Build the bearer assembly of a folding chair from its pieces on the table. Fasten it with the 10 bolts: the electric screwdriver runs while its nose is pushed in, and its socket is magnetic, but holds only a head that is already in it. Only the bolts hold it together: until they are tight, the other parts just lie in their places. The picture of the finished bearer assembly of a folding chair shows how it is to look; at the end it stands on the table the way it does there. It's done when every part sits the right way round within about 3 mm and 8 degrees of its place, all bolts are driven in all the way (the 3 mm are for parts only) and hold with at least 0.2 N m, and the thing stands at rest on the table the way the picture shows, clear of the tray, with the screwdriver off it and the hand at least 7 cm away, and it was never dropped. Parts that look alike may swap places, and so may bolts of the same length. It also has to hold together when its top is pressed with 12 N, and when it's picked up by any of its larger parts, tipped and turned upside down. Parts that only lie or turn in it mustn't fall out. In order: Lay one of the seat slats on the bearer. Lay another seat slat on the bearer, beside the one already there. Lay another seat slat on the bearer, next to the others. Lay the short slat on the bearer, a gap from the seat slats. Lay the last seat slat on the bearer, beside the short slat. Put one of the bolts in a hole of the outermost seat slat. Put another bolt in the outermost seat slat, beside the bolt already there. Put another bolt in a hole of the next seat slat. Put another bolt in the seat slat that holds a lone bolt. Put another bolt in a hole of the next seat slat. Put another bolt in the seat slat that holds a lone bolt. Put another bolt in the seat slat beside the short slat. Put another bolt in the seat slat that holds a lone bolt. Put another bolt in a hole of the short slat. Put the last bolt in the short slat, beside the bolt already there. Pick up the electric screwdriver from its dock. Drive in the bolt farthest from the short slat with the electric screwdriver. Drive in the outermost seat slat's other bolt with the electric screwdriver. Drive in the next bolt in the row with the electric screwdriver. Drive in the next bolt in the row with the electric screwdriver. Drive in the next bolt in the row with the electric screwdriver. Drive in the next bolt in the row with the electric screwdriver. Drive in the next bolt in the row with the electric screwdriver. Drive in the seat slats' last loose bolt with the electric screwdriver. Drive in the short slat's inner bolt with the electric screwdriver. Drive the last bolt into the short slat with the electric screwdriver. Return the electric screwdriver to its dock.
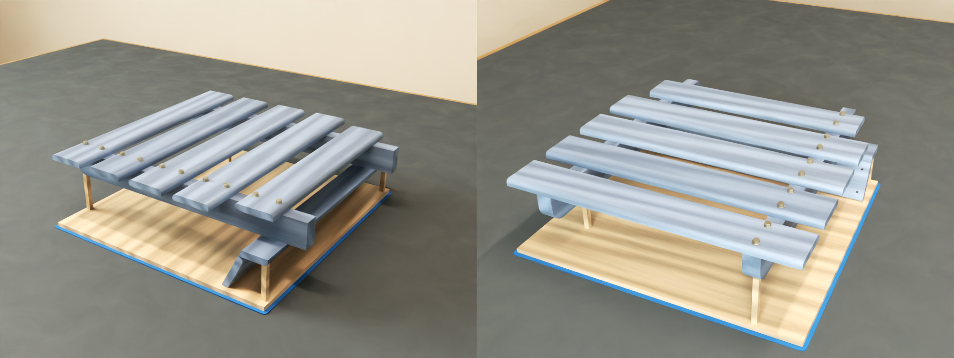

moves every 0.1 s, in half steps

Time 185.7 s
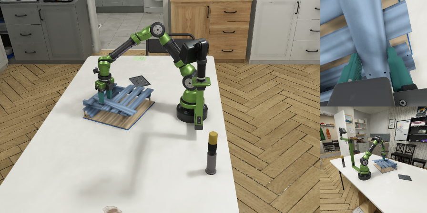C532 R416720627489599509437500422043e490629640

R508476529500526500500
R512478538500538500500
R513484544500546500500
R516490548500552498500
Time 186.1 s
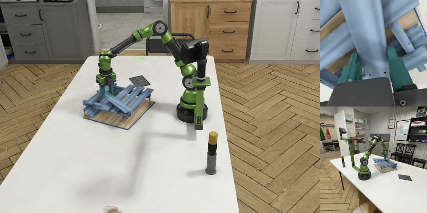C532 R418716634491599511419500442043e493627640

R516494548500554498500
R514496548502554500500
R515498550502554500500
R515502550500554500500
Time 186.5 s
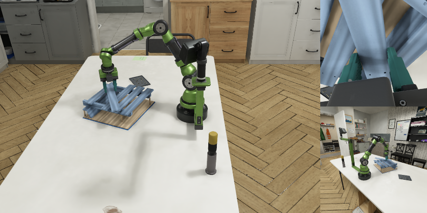C532 R422715645497599514402500479043e494626640

R514504548500554500500
R516508546500552500500
R518510545500552500500
R518512545500550500500
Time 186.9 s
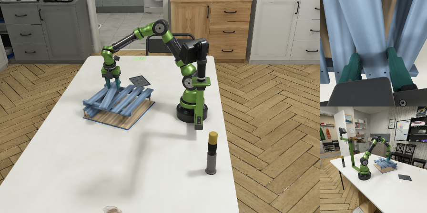C532 R425716655503599514402500519043e494627642

R515514540500542500500
R511518534500530500500
R507520525500520500500
R504518511
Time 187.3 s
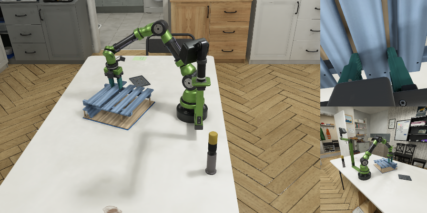C532 R428720663506599513409500542043e493628644

R501512504
R500506502500500500500
R500504500
hold
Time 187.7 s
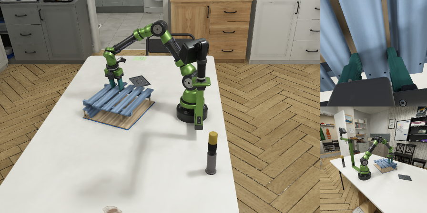C532 R428722663506599513410500543043e492629645

R500500500498500500500
hold
hold
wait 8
R498502498
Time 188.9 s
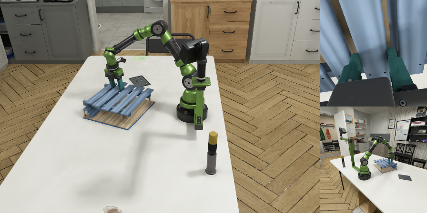C532 R428722663506599512410500543043e492629645

R498504498
R498506500
R500506502
R500506500
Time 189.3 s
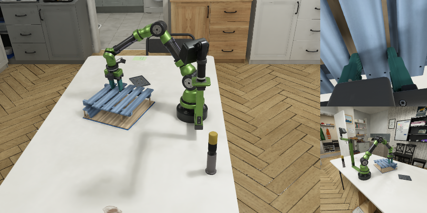C532 R427723663506599512410500543043e491629645

R500504500
hold
hold
hold
hold
R500500500
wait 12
R500498500
R500496500
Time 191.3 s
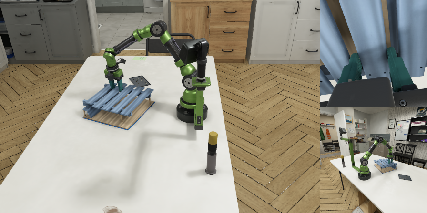C532 R427723663506599512410500543043e491629645

R500494500
R500498500
R500502500
R500506500
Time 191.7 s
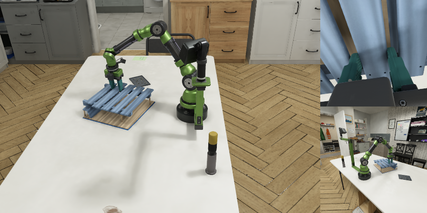C532 R427723663506599512410500543043e492629645

hold
R500502500
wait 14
R500500500500500500514
R500500500500500500504
hold
hold
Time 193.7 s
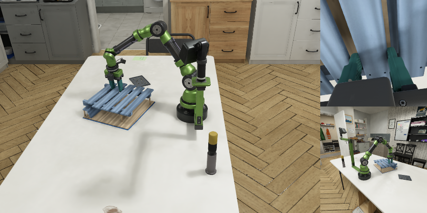C532 R427724663506599512410500543049e491629645

hold
hold
hold
hold
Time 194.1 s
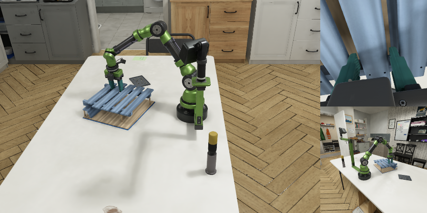C532 R427724663506599512410500543047e491629645

hold
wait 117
R500494500
R501486504500502500509
R507478513500506500500
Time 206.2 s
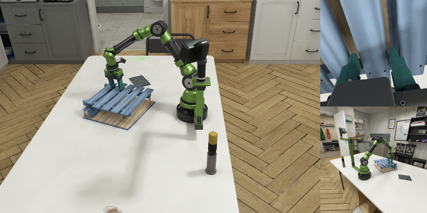C532 R427722663506599512410500544047e492629645

R516472525500512500525
R528468545498522502500
R536468562496532503519
R542476573496542503500
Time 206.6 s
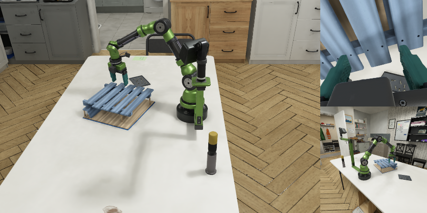C532 R433716672506599510418500557086e497626646

R546484580496546503508
R548492584496548503500
R550496583496548503500
R552498583497548505500
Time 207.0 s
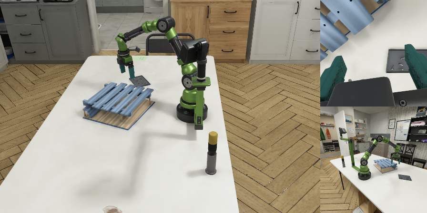C532 R443713690507600505443500582094e501626651

R552502583497548505500
R552506583497548505500
R551508585499548504500e516512537
R551512585501546504500
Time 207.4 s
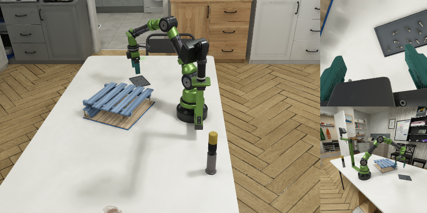C532 R454714708504600501476500597094e504628658

R546518582499544506500
R542520573501540506500
R535520558501532504500
R522518538500520502500
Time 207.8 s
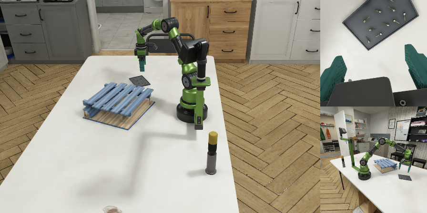C532 R463718724500600500506500600094e506632666

R513514524500510500500
R506508511
hold
hold
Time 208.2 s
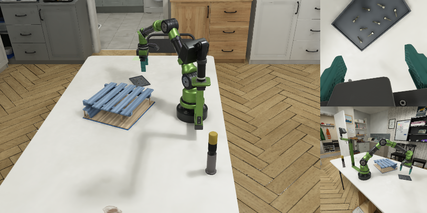C532 R465720727500600500510500599094e505634668

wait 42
R500500500500500500482
R502504498500500502500
R501508494501498506460
R501514487501492514460e510486488
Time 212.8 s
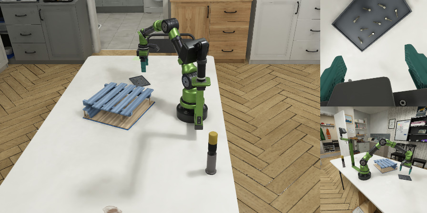C532 R465721726498600500509500600093e506633667

R501518484502486520460
R498524482502480528460e520484490
R496528482500476537460e524490499
R498530482496474540460e529498510
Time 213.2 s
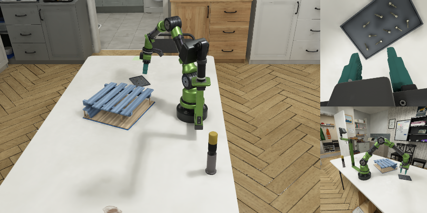C532 R465726723478598499495500600035e510630666

R498530482496474540500e529506522
R497530484495478536500
R497530484494482530500
R498524488496486519500
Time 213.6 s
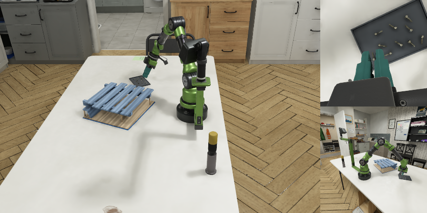C532 R464733719454588490479500598009e515632671

R500518492498492511500
R501510496
R500504498500500502500
hold
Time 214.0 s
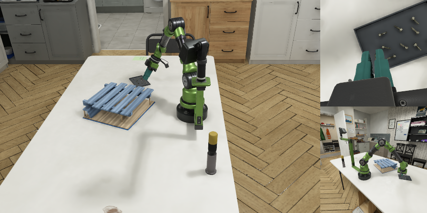C532 R464735718450586488476500597009e514633672

hold
hold
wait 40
R500502500499500504500
R500506500496500511500
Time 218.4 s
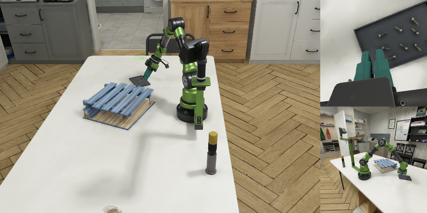C532 R464736718448585487476500597009e514634672

R500514500494500522500
R500520500492502530500
R498522500492502530500
R498520500496502528500e485532526
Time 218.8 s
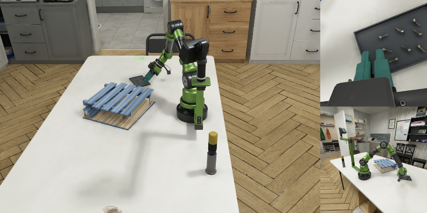C532 R464739718434573484477501597009e513639677

R498516500498500519500
R500512500498500509500e488516511
R500508500
Re485504499
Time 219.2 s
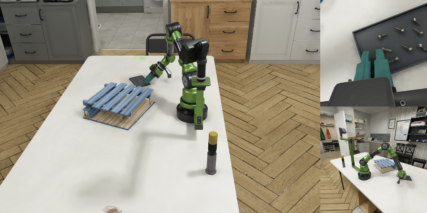C532 R464742718428567483477500597009e511643680

R500502500
hold
hold
R500500500500500500491
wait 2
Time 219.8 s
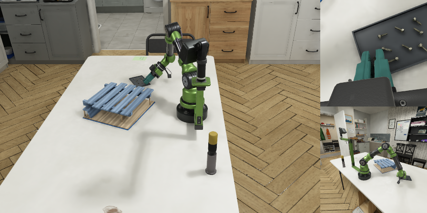C532 R464742718428567483477500597009e509643680

hold
hold
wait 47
R500494498
R499486496502500498500e486490484
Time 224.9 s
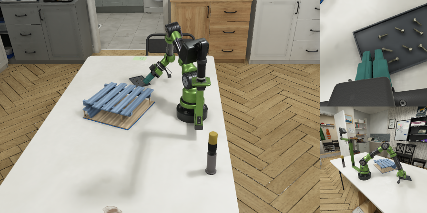C532 R464741718428567483477500597006e510642679

R501472487502500491500e476474464
R503458475503500485500
R503450456505502474500
R504446440507502466500
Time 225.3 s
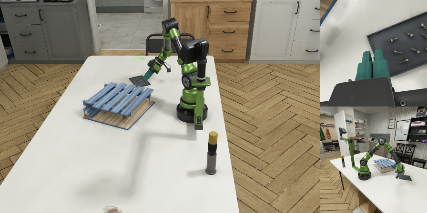C532 R464732711438577486478500598006e506634668

R505450427508500461500
R506458421510500459500
R507464415509500457500
R508468410507502456500
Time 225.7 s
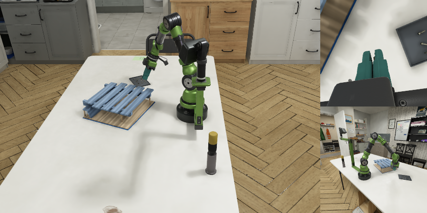C532 R466723693464593492478499598006e508621645

R507470409507502456500
R505472407507500456500
R505476407507500456500
R505478407509502457500
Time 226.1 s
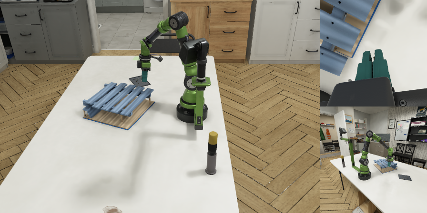C532 R467717673495600498479500598006e515616631

R507484407509502457500
R507492407509502457500
R507502417506502462500
R504508432506500470500
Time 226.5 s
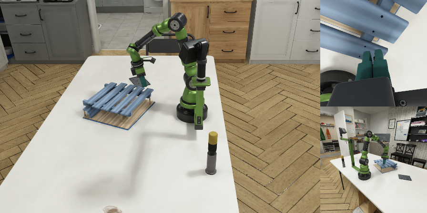C532 R468716655523597505481500598006e514616625

R505512454502500481500
R504514472502502489500
R501510487
hold
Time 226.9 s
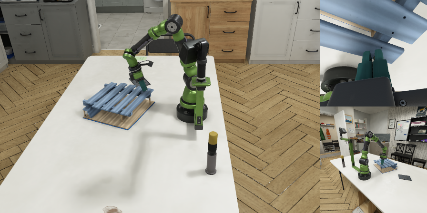C532 R469718649530595506481500598006e510617623

hold
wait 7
R502500500
R506502499
R508506500
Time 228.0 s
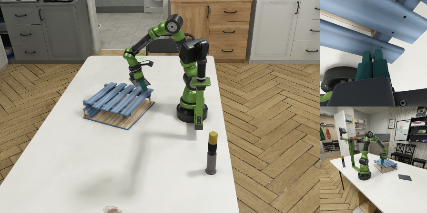C532 R469718649530595506481500598006e510617623

R511508502
R511508502
R508506500
R506506501
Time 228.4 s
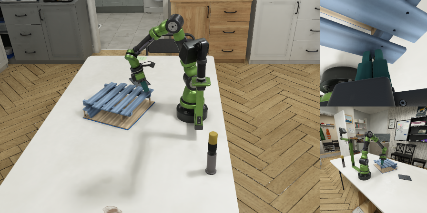C532 R471720650530595506481500598006e511617623

R504506501
R502506502
R502504500
R502502500
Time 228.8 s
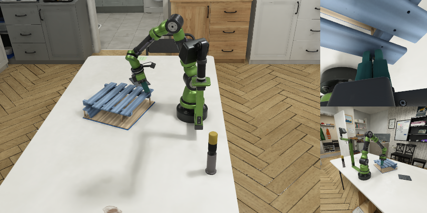C532 R472721650530595506481500598006e511617623

R504502499
R504502499
R502502500
hold
R500502500
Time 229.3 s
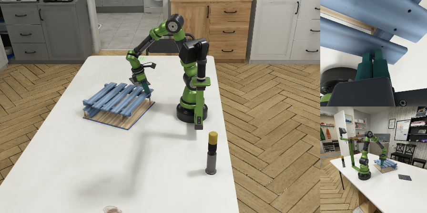C532 R472721650530595506481499598006e511617623

R500502498
R498502498
hold
hold
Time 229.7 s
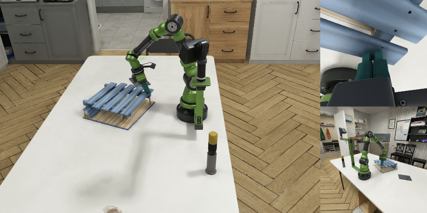C532 R472722650530595506481499598006e510617623

hold
hold
R500500500498500500514
R500500500498500500505
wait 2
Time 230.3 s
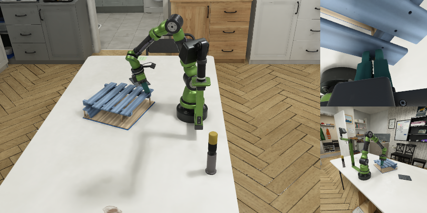C532 R472722650530595506481500598008e510617623

hold
R500500500
hold
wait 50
R500498500
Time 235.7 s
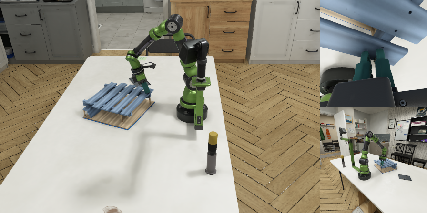C532 R472722650530595506481500598011e510617623

R500492500
R496482503500502502500
R494472509499508506500
R488468521499518513500
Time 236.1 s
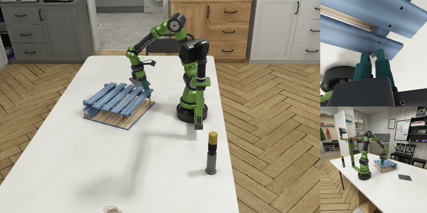C532 R471717651527596504485500599011e513616624

R480470533498528521500
R472476543500538527500
R466484552502544530500
R463492559505546532500
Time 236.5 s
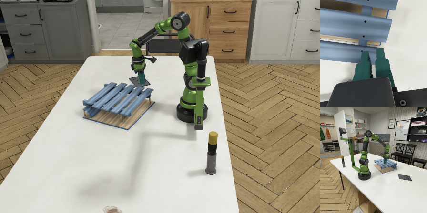C532 R465713661508600499514500599011e518615626

R464498561507548531500
R462500563508550529503
R463500565512552526500
R467502568513552524500
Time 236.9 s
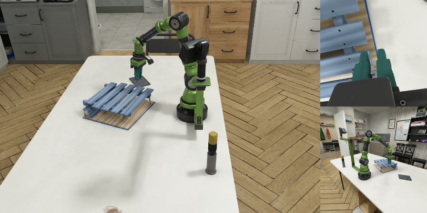C532 R458712673490599505546500589014e516616628

R471506567515552521496
R476508569516552519500
R476510570518552517500
R478510572517554513506
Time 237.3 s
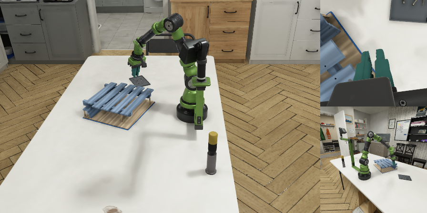C532 R452714690481595525580500560010e509618628

R478512570517554511500
R480514572516554509500
R483518573515556505500
R485522575515556503500
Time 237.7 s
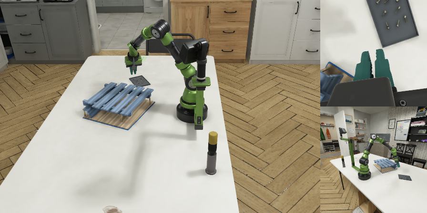C532 R447718706491590542597500522010e494625627

R487526574513556503500
R493528571511558502500
R496530568510558500500
R498532568508558498500
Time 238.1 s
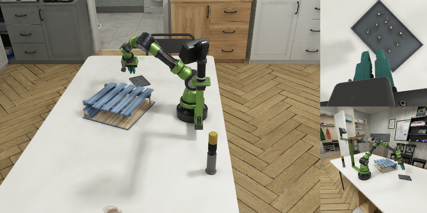C532 R446724721510587548598500479010e475641629

R500536566506556499500
R502538559504552499500
R502540549502544500500
R502536538502534500500
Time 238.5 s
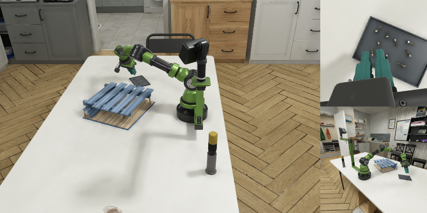C532 R446731732527586544585500448010e464660640

R501528524500520500500
R501516512500510500500
R499506504
R500502502
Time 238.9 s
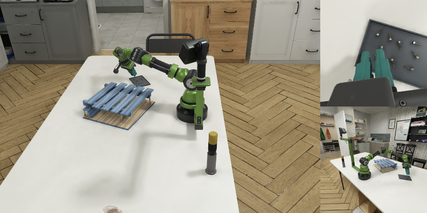C532 R446735736532586541579500439010e463666646

hold
hold
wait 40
R500502500502500500500
R500504500505500497500
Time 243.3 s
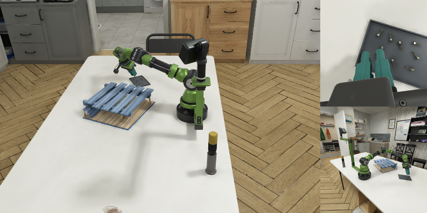C532 R446735736532585542580500440010e463666645

R500508500512500491500
R502514502521500483500
R502520502525500481500
R502520502525500482500
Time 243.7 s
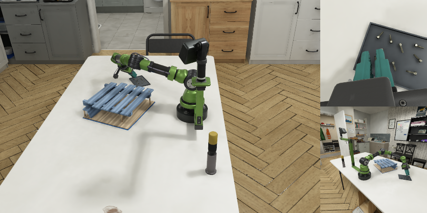C532 R447738736540575552580500439010e459673640

R500518502519500486500
R502516502512500491500
R500512500
R500506500
